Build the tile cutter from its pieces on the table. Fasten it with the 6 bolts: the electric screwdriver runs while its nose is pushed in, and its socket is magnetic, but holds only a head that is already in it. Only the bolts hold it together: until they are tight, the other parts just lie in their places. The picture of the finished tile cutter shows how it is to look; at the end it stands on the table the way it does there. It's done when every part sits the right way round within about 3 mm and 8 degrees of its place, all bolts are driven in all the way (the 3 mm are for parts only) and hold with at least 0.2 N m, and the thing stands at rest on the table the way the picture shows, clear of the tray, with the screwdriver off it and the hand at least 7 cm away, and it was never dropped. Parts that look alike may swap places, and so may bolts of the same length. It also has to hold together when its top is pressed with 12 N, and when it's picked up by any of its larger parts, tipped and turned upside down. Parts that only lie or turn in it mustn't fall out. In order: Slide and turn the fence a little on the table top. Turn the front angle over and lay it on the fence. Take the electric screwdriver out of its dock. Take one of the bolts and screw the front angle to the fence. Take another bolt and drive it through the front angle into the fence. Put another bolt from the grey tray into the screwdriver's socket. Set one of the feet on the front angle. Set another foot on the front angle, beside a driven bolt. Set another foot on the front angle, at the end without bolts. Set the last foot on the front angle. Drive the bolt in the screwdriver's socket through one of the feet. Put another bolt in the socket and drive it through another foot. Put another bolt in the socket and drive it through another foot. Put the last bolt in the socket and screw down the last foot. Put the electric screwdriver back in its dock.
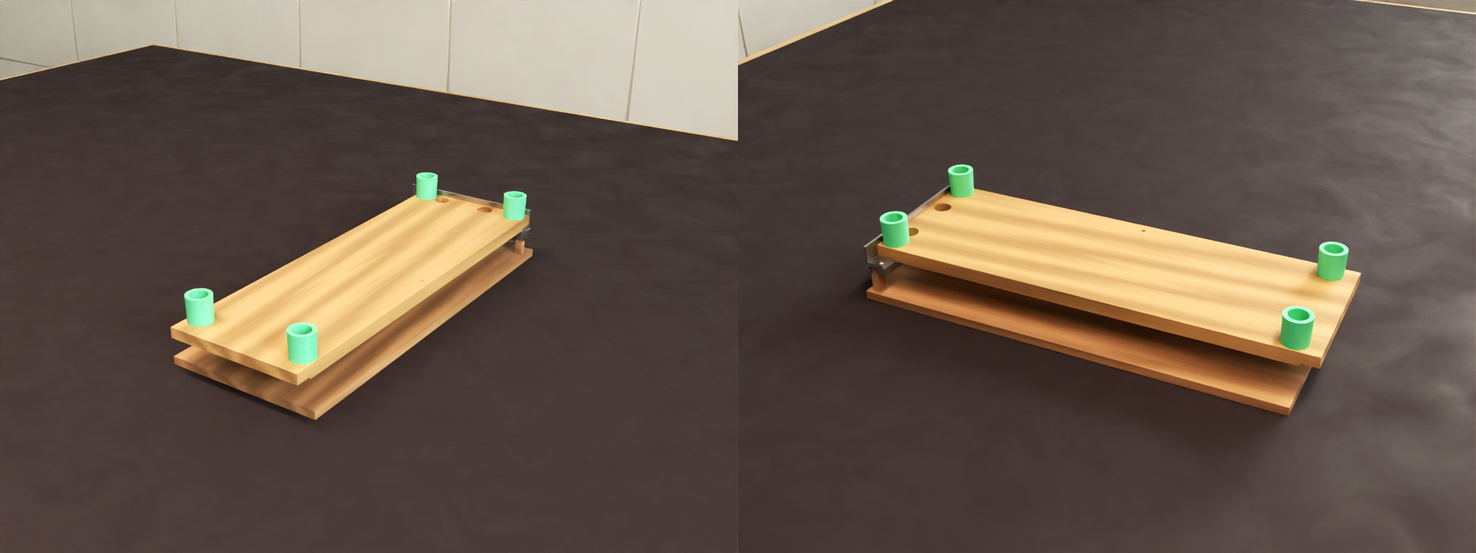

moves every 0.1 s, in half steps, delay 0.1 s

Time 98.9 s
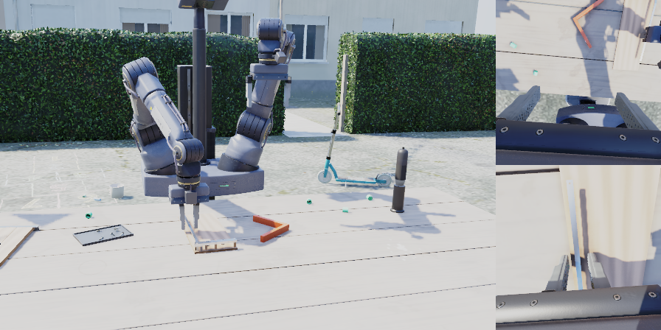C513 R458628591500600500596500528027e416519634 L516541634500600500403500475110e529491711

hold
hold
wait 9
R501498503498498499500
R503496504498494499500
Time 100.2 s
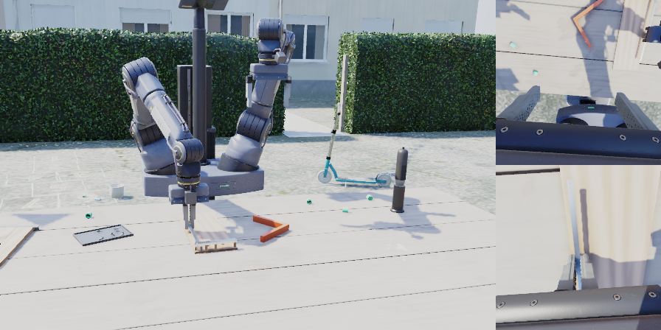C513 R458628591500600500596499528006e416518634 L516541634500600500403500475110e529491711

R504496505500488500500
R505498507500480500500
R505500507500472500500
R507498508500468500500
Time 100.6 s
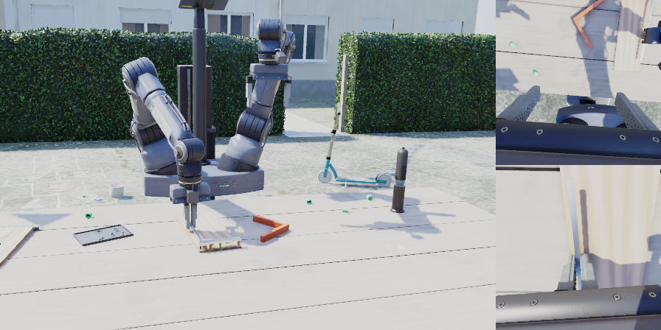C513 R459628592501600500592499539006e416519634 L516541634500600500403500475110e529491711

R510498510500468500500e492508493
R511498509500466500500
R511498509500466500500
R513498510500466500500
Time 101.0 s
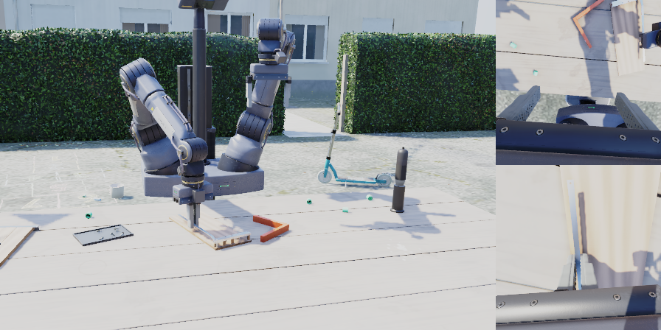C513 R461628593500600500579500561006e414520633 L516541634500600500403500475110e529491711

R514498512500468500500
R514500512500468500500
R514500512500468500500
R511500513500470500500
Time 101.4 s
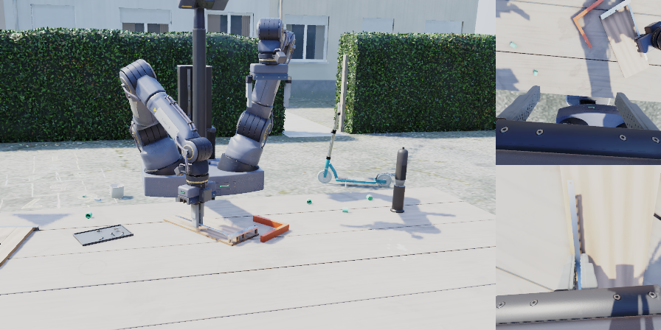C513 R464628596500600500562500579006e415521632 L516541634500600500403500475110e529491711

R511500513500476500500
R509500509500484500500
R504500505500490500500
hold
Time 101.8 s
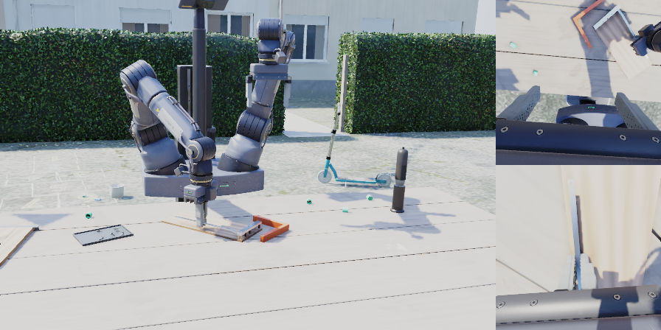C513 R466628598500600500549500587006e415521632 L516541634500600500403500475110e529491711

hold
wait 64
R502500501500496500517
hold
hold
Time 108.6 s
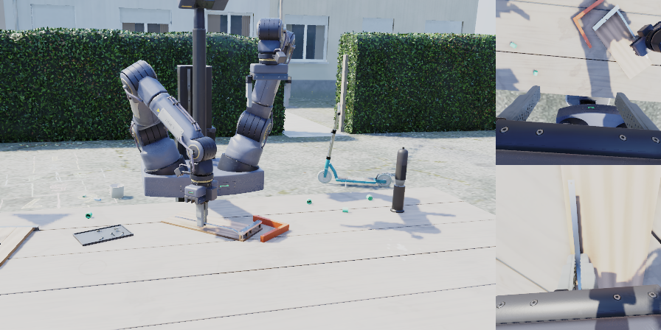C513 R467628598500600500548500588006e416521632 L516541634500600500403500475110e529491711

hold
hold
R499498502
hold
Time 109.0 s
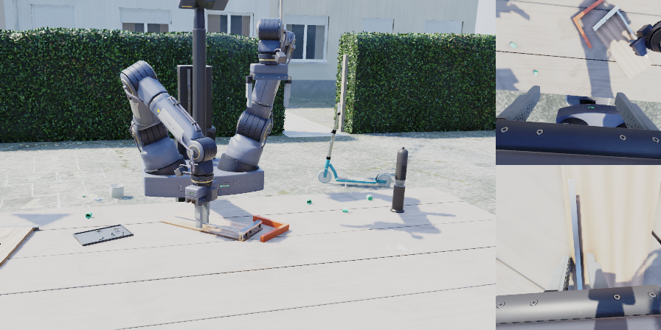C513 R467628598500600500547500588023e416521632 L516542634500600500403500475110e529491711

hold
R499492502
R499482502500502500500
R499468502
R501452503
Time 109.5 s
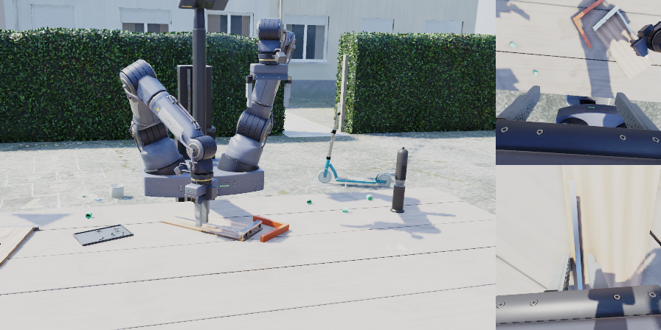C513 R467626598500600500548500588023e415519633 L516541634500600500403500475110e529491711

R501448503500502500500
R501462503
R499478502
hold
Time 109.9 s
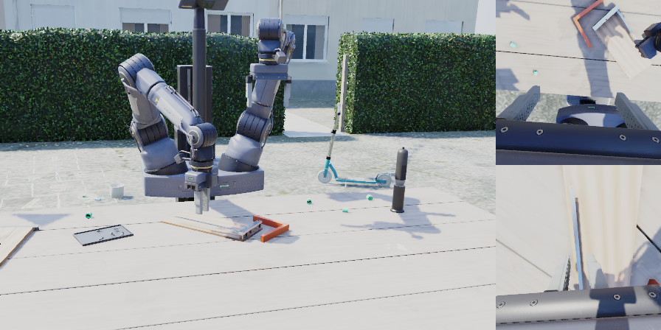C513 R467617598500600500549500587023e413516636 L516541634500600500403500475110e529491711

hold
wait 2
R499498502 L499498502
R499490502 L499490502e499492497
R499476502e497480496 L499478502e499478497
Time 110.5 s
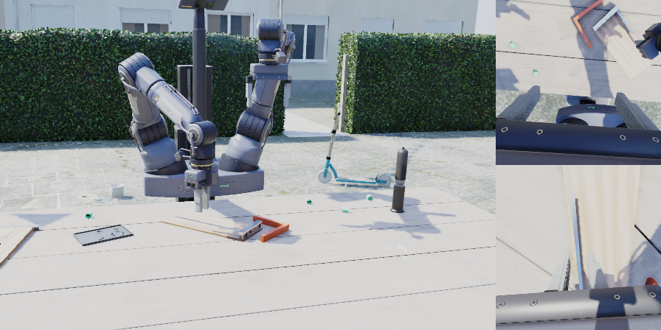C513 R467616598500600501549500587023e413515636 L516541634500600500403500475110e529490711

R499464502e497466496 L498464503e501464498
R499454502e499456497 L498454503e501454498
R499444502e501446498 L499444502e499444497
R499436502e501438498 L499436502e499434497
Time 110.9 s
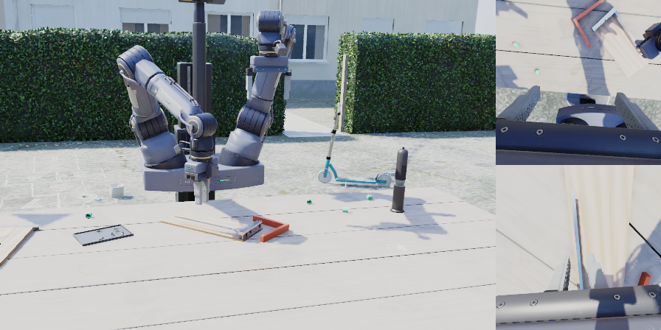C513 R467607598500600501549500587023e412506637 L516533634500600500403500475110e529481711

R499434502e501432494 L499434502e501426498
R501436503e501430489 L499436502e504420497
R500436500e501426487 L499436502e508412498
R500444500e501428482 L499444502e510410499
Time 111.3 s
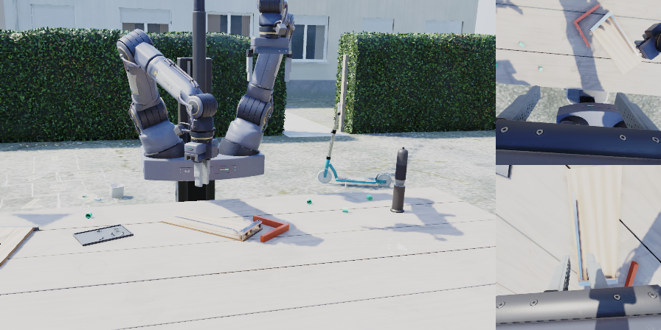C513 R467593598500600500549500587023e412494638 L516518634500600500403500475110e527471711

R499450502e503432479 L499450502e512412500
R499464502e501442478 L499462502e512420500
R499476502e501456478 L499476502e512434500
Re500472479 Le512452500
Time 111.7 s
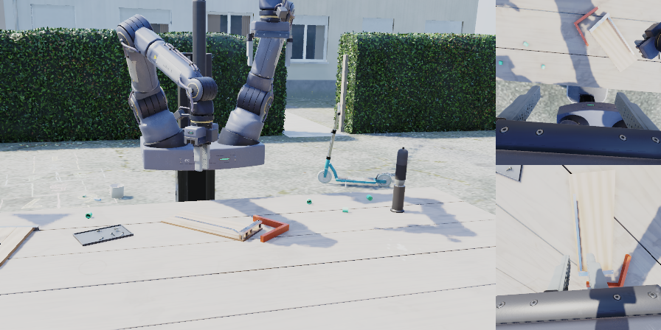C513 R467584598500600501549500587023e413484638 L516509634500600500403500475110e528461711

hold
hold
hold
hold
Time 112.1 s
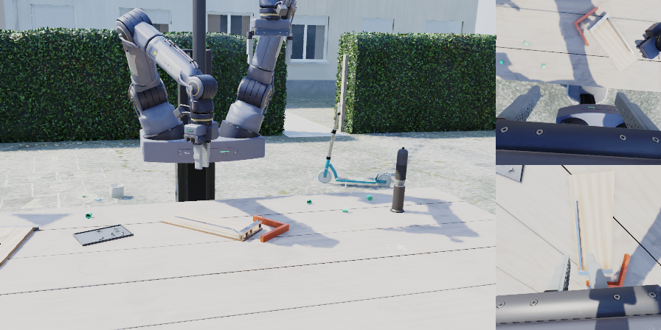C513 R467583598500600501549500587023e412483636 L516508634500600500403500475110e529458711

hold
hold
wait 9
B500499500
B499493500
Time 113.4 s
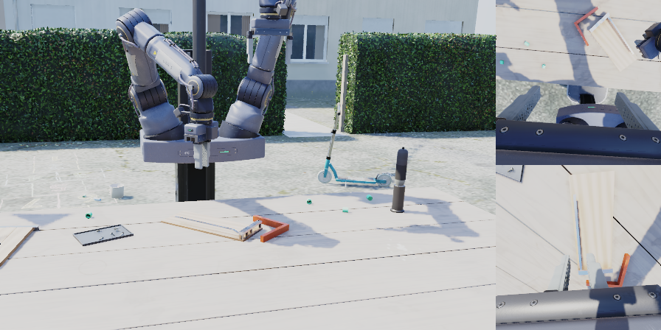C513 R467583598500600501549500587023e412483636 L516508634500600500403500475110e528458711

B498481500
B497467499
B495455499
B494446499
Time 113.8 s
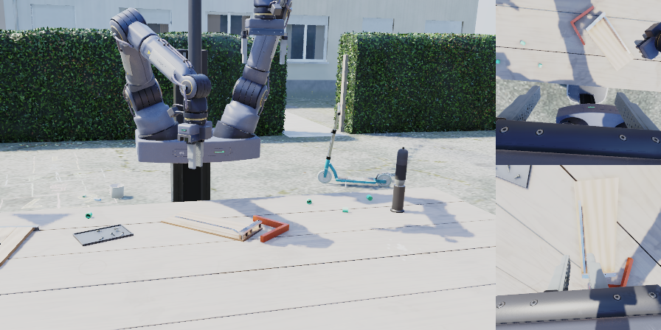C513 R456583596500600500549500587023e399483634 L506508633500600500403500475110e515458709

B494442499
B494441499
B494441499
B495445499
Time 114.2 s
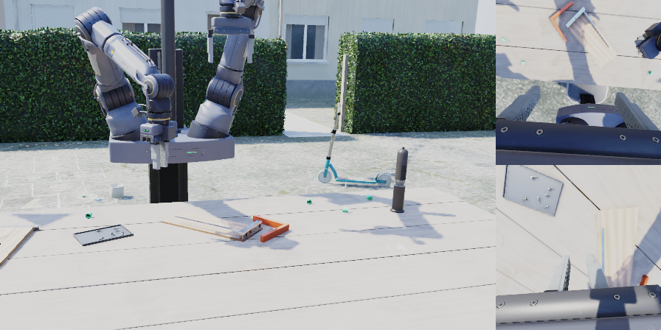C513 R431583593500600501549500587023e373483631 L480508629500600500403500476110e490458705

B495454499
B496465499
B498478500
B500491500
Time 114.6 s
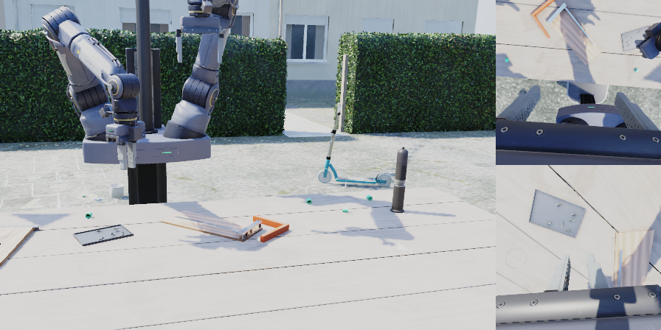C513 R411583590500600501549499587023e357483629 L460508626500600500403500476110e474458703

hold
hold
hold
hold
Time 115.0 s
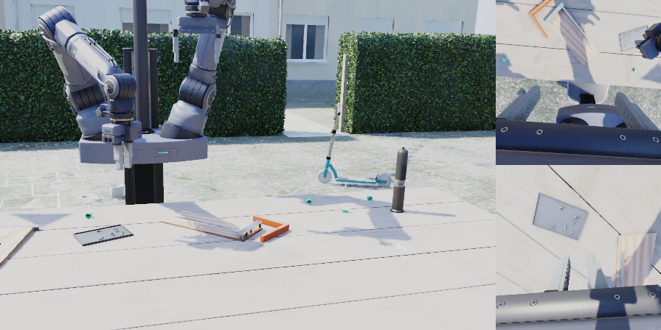C513 R411583590500600501549500587023e357483628 L460508626500600500403500476110e474458703

hold
hold
hold
hold
hold
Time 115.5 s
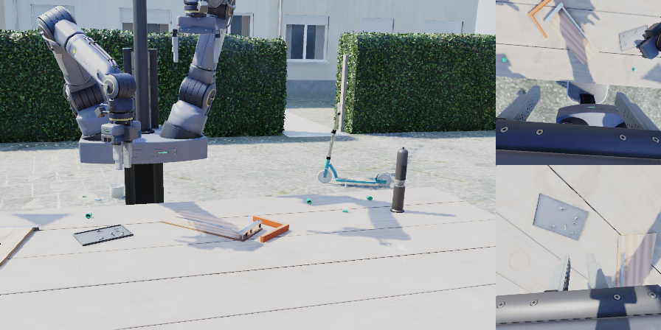C513 R411583590500600501549500587023e357483628 L460508626500600500403500476110e474458703

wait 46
R499500502500500500505 L499500502
R494502499500502500500 L497504501498500503500
R487504495500506500511 L494512499497500510500
R473512487500510500500 L490522494494500519500
R458518481500514500512 L483532490492500527500
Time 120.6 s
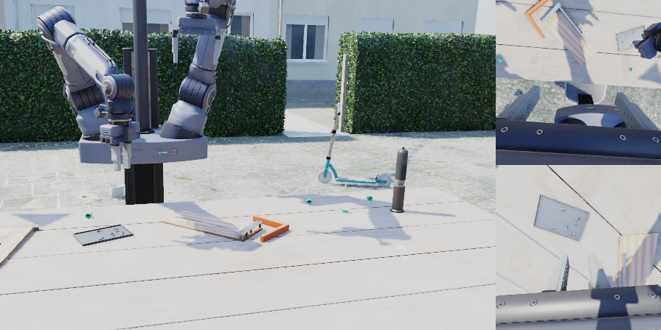C513 R409584589500600501552499585034e356483628 L459510625494600499403494476110e475458704

R447524472500518500500 L480538486491500532500
R441528467500522500512 L480542486490500534500
R437528465500524500500 L480542486490500534500
R434524467500524500512 L478540486490500534500
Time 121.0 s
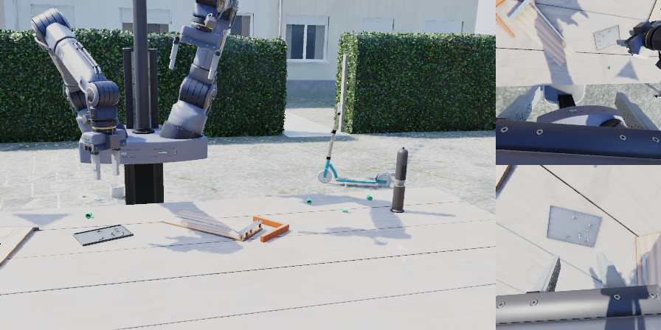C513 R397590582500600501564499577058e351486626 L455519622471595493408470477110e477459704

R432524466500522500500 L476540486489500535500
R433526465499522502512 L477538487489498535500
R435526465499524502500 L480538486489498535500
R435528465500524500512 L481540485491500536500
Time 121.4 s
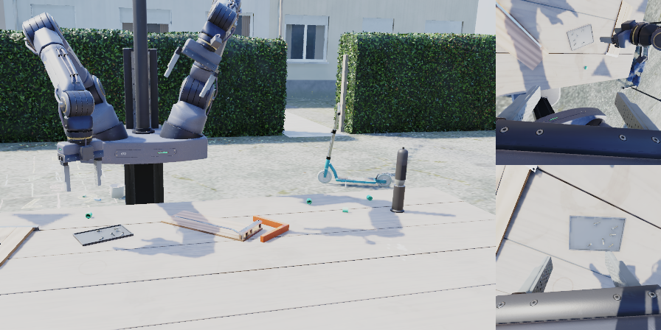C513 R382596574499600501577500564082e345489624 L450528618446583486419445480110e480460702

R436530466498522499500 L483540486489500535500
R439532466498522499512 L482538487490500534500
R438532467500522500500 L484536488490500534500
R438532467500522500504 L485534487490500534500
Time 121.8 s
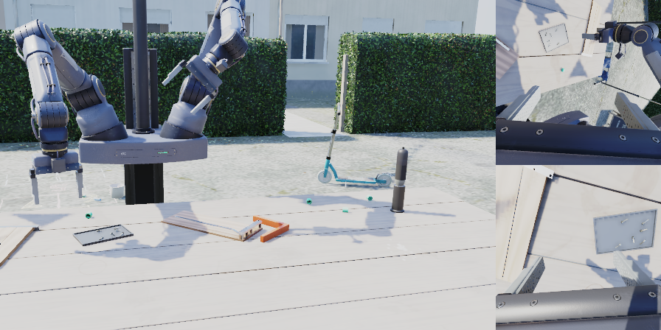C513 R368603566500600501587499550106e340496620 L446537615426565481437424484110e485464694

R438532467499524502500 L484534488490498534500
R436532466499524502500 L481534489489498535500
R432534466500522500500 L484536488489500535500
R432532466500522500500 L486536488490500534500
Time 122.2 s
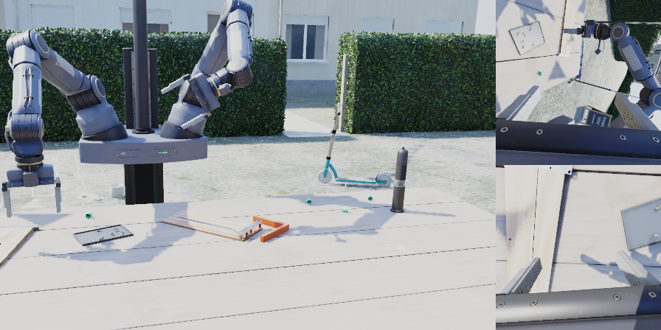C513 R354610559500600501594500534110e336504617 L442545612412541477460409490110e492471684

R434530467500524500500 L486536488489500535500
R437528469499522502500 L485534489489500535500
R442526472497520501500 L487532490490498534500
R453520478498516499500 L488526493493498528500
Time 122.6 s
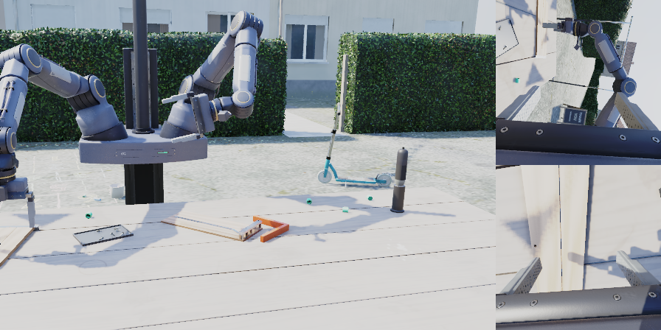C513 R339617552500600502599500517110e331514614 L439553608404515475486401497110e501486672

R467512486500512500500 L491520495495500520500
R483508490 L497514498497500514500
R493504496499502502500 L500506500
L499500502499500502500
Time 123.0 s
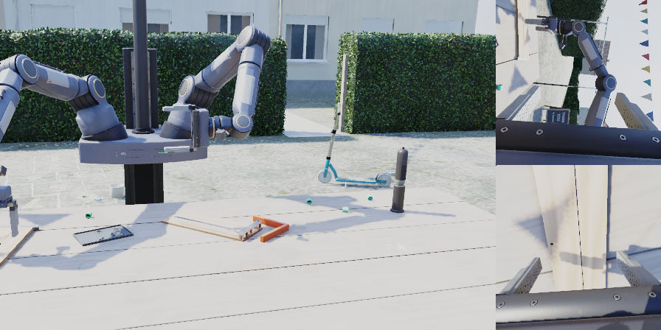C513 R333621548500600501600500510110e330518613 L438557607403500474500400500110e504494667

L499498502
hold
hold
hold
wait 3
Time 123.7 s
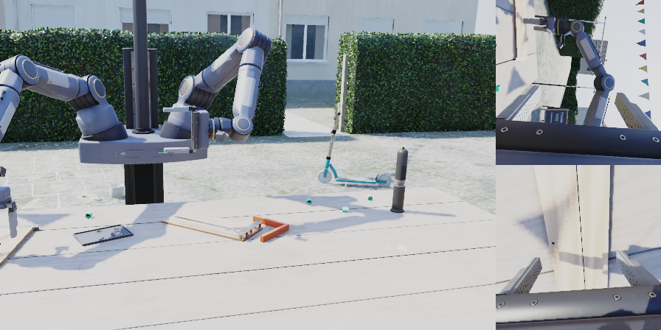C513 R333620548500600501600500509110e330518613 L437557607403500474500400500110e504494667

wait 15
R501502503
R501510503
R502520505500502500500e495520497
R501530510
R500532509
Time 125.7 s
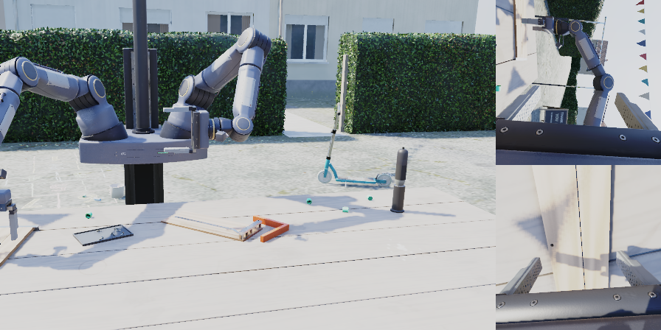C513 R333624549500600501600500509110e329521613 L438557607403500474500400500110e504494667

R500528504
R501522503
R501518503
R499510502
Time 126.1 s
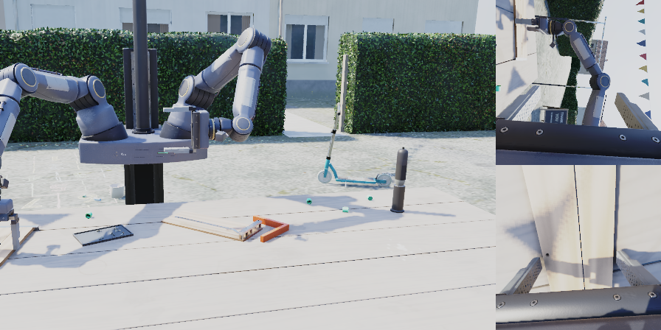C513 R333630550500600501600500509110e330525612 L437557607403500474500400500110e504494667

hold
hold
R501498503500500500480
hold
hold
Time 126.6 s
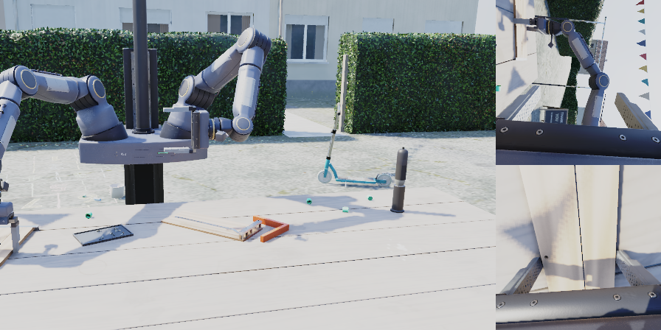C513 R333631550500600501600500509110e330526612 L437557607403500474500400500110e504494667

hold
hold
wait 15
R499488502
R500476500
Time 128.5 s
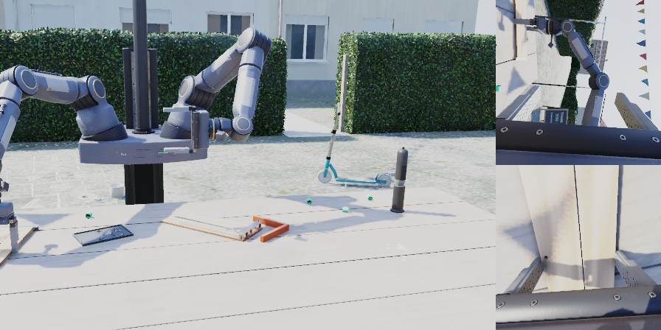C513 R333631550500600501600500509103e330525612 L437557607403500474500400500110e504494667

R506452501501500498500
R513434505502500497500
R530430517503498486500
R553440532506498473500
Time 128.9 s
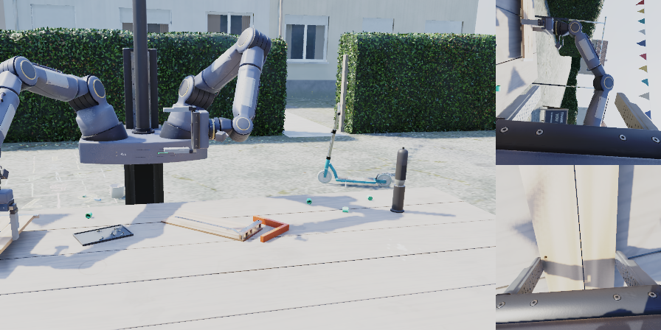C513 R336619551505600502599495509103e328516615 L437557607403500474500400500110e504494667

R567448540510498466500
R574450539511496465500
R574450539509496464500
R571450540509496464500
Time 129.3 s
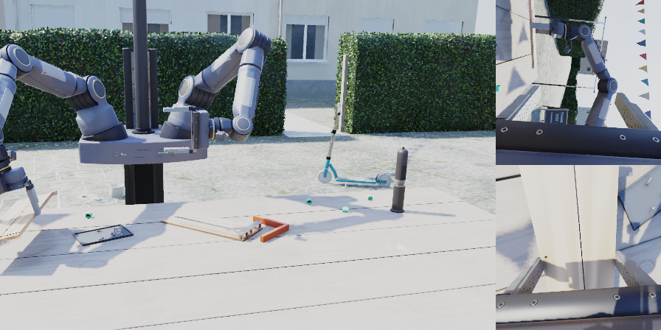C513 R352608559530595508595469511103e323510619 L437557607403500474500400500110e504494667

R568450543509496464500
R570450544509496464500
R571448542509498464500
R569446541510498462500
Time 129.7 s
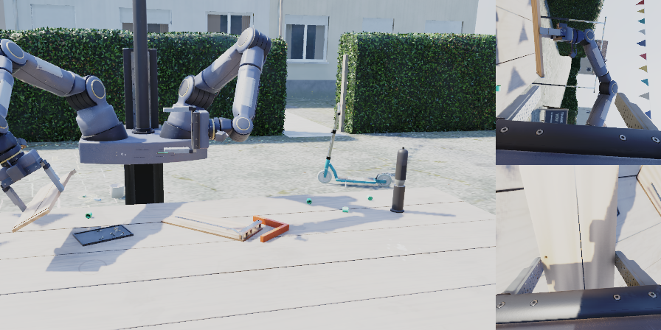C513 R367598567554583515582444511103e317507623 L437557607403500474500400500110e504494667

R568446538507498463500
R571446537507496463500
R571448537509496464500e477518503
R571448537507498463500
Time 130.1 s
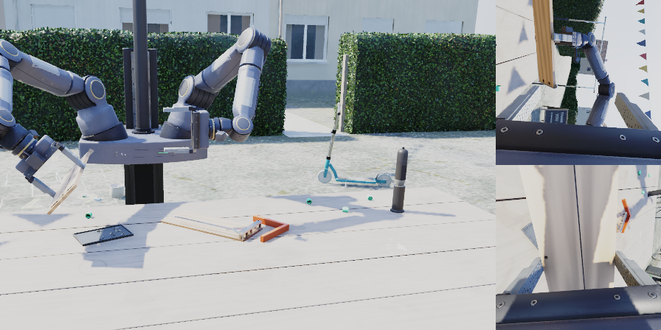C513 R383586575574564520563423509103e312509625 L437557607403500474500400500110e504494667

R567448535506500464500
R569448536507498463500
R567446535507498463500
R564446534506498464500
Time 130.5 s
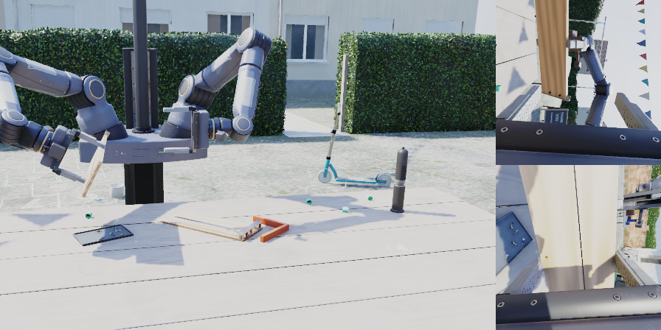C513 R398575582589540523540409506103e308513626 L438557607403500474500400500110e504494667

R565444536506498464500
R565444536507500463500
R560444536506500464500
R552448534505500466500
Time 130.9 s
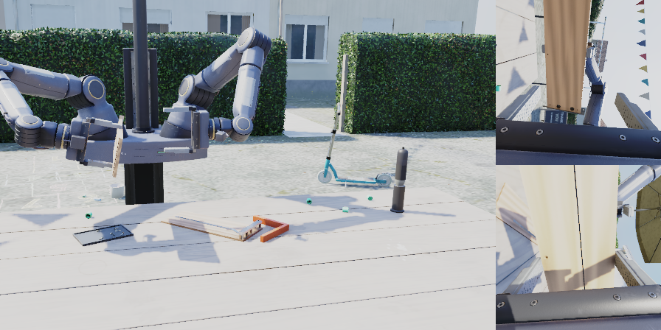C513 R412563589596514525514401502103e306521624 L438557607403500474500400500110e504494667

R538460526505500475500
R525474516503500483500
R513486510500500491500
R504494505502500497500
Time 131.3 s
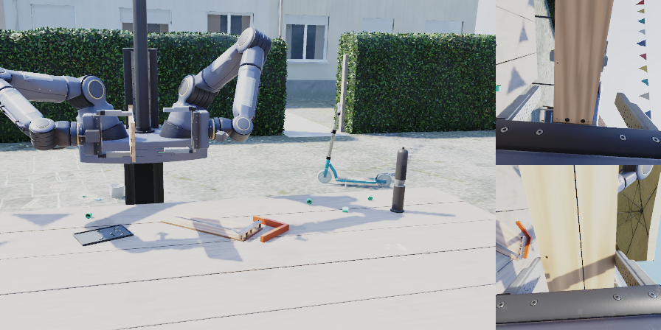C513 R418557592597501525500400501103e306526624 L438557607403500474500400500110e504494667

hold
hold
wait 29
L493498501
L482498499
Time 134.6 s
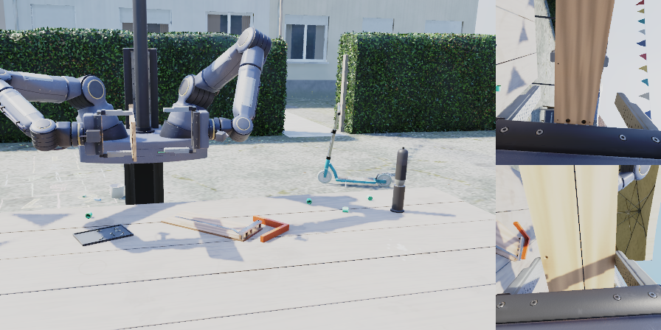C513 R418557592597500525500400500103e306526623 L437557607403500474500400500110e504494667

L467498493
L454498488
L445500487
L444500489e476504477
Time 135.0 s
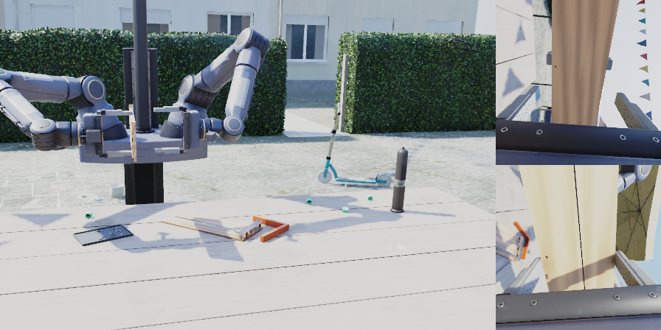C513 R418557592597500525500400500103e306526623 L428557604403500474500400500110e501494663

L449498492
L457498492
L464498491
L471498495
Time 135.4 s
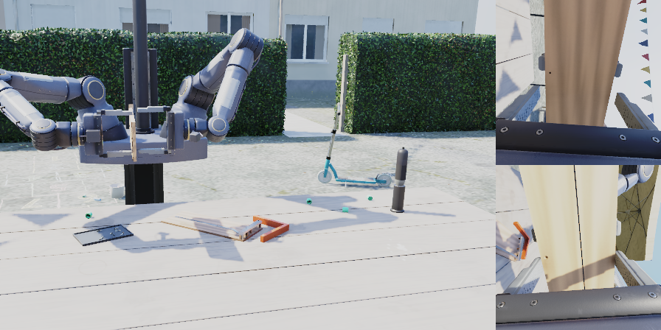C513 R418557592597500525500400500103e306527624 L417557602403500474500400500110e497495660

L477498496
L479498497
L488498498
hold
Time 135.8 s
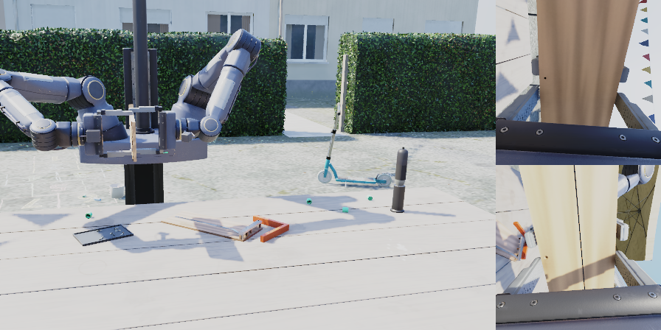C513 R418557592597500525500400500103e306527624 L413557601403500474500400500110e495496658

hold
L501498503500500500480
hold
hold
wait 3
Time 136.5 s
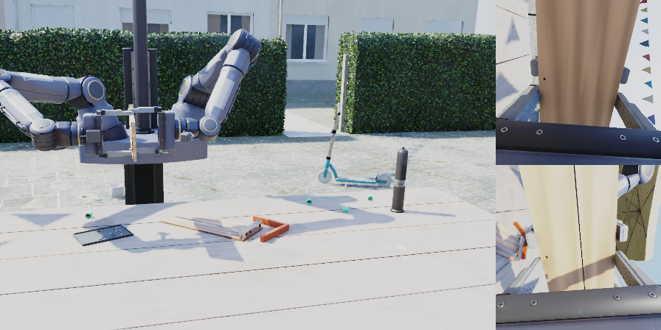C513 R418557592597500525500400500103e306527624 L413557601403500474500400500103e495496658

hold
hold
hold
L501498503
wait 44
R501500503500500500514
hold
hold
hold
R499498502
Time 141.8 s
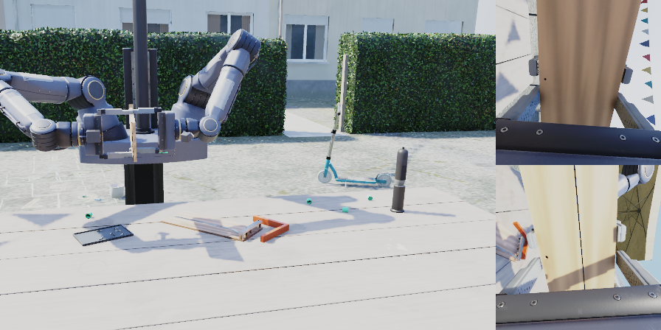C513 R418557592597500525500400500110e306527624 L413557601403500474500400499103e495496658

R495498502
R487498499
R474498497
R464498494
